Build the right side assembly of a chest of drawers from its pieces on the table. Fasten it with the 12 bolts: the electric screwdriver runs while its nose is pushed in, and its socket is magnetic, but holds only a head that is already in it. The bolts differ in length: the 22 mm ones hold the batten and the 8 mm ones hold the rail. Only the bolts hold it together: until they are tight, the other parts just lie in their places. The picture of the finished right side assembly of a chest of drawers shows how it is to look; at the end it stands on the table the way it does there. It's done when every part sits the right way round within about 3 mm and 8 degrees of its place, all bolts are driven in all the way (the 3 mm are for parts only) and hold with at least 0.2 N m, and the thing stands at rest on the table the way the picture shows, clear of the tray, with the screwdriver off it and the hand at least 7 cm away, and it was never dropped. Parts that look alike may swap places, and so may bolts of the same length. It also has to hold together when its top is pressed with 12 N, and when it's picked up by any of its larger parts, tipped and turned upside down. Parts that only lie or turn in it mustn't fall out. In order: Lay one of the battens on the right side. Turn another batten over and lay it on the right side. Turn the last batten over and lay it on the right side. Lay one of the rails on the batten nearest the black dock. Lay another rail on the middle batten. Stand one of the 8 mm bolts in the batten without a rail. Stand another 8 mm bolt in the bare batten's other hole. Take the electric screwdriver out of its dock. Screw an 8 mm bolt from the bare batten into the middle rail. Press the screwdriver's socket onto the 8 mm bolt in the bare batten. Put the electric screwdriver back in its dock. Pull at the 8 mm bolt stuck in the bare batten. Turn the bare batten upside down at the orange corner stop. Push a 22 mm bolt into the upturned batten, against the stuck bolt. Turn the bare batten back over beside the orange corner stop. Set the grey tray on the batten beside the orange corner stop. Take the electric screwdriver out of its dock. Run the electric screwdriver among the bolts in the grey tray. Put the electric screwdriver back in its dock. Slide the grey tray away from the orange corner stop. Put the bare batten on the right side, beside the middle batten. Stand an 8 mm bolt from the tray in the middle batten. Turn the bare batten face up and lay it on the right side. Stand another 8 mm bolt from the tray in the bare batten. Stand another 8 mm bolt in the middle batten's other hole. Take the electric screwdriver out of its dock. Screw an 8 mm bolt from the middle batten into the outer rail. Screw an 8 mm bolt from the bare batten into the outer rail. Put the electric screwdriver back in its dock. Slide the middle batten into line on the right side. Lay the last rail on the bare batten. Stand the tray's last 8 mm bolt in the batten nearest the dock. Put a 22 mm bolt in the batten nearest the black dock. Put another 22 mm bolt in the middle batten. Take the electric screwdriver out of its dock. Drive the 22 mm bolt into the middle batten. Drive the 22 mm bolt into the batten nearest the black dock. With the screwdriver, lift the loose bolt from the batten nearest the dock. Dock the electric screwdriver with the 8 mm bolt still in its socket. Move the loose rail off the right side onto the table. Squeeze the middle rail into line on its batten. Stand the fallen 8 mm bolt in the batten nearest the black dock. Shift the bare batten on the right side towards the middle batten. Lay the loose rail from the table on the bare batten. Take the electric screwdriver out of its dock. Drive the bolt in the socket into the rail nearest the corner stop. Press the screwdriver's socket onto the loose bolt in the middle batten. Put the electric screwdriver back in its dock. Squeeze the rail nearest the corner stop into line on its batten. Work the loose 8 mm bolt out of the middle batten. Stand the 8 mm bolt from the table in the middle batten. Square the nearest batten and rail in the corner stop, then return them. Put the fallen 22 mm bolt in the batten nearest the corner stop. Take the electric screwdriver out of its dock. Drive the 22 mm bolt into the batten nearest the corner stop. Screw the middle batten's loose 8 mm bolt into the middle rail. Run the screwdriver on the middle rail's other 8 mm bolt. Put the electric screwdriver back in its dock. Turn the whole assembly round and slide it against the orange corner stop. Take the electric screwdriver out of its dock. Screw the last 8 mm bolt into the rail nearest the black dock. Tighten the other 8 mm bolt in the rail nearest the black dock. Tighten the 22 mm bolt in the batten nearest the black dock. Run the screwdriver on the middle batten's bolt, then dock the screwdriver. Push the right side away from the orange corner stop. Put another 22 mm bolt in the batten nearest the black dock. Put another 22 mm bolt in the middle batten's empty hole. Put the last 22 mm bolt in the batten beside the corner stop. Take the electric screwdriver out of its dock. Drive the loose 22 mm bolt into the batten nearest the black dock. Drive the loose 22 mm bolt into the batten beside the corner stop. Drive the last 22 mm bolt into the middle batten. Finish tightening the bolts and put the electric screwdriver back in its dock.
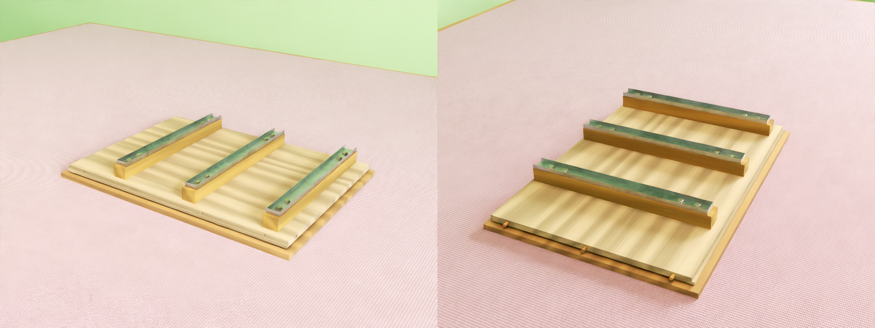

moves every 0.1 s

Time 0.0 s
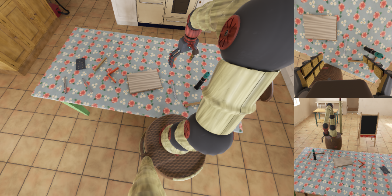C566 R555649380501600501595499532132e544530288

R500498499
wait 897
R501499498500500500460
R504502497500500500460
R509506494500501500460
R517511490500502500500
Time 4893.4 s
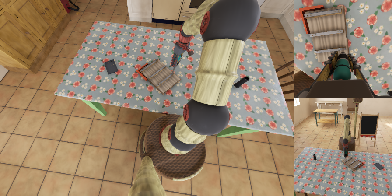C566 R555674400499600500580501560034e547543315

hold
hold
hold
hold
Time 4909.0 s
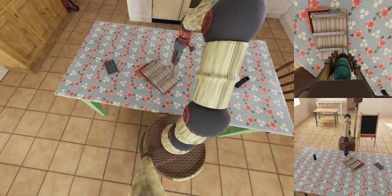C566 R554666400500600501576500565034e546541311

R498498501500498500500
R494498504500496500500
R488499511500492500500
R481500518500487500500
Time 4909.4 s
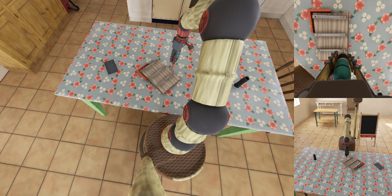C566 R551667404500600501570500572034e545542314

R475502525500482500500
R472504530500479501500
R473505528500479501500
R477505522501483501500
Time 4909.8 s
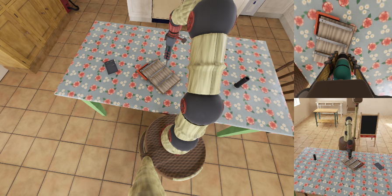C567 R539670416499600499546501589034e542548324

R484504514501488500500
R492503507501494500500
R497502502501497500500
R500501499
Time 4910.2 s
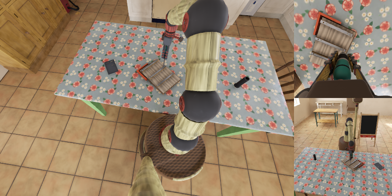C567 R536672419500600500537500593034e540550328

hold
hold
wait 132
R501498498
R503498497
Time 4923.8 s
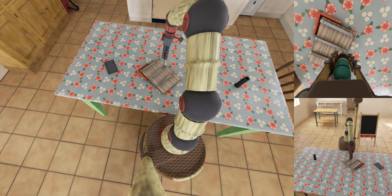C566 R537673419500600500537500593034e540551328

R505498497
R504498497
R503499497
R501499498
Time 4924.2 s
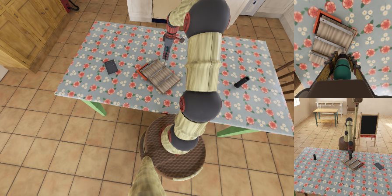C566 R538673418499600500538500593034e540550327

R500500499
R500500499
R500500499
R500499498
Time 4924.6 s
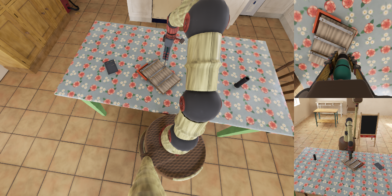C566 R538674418500600500538500593034e541551328

R499499498
R499498498
R500497499
hold
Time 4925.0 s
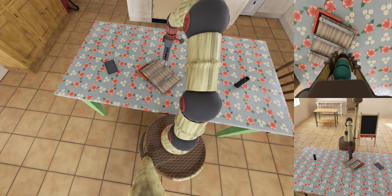C566 R538674418500600500537500593034e540551328

hold
hold
hold
hold
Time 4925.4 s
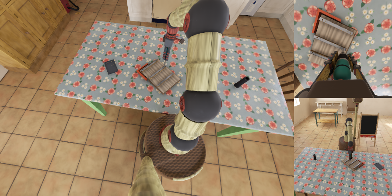C566 R538674418500600500538500593034e541551328

hold
hold
hold
hold
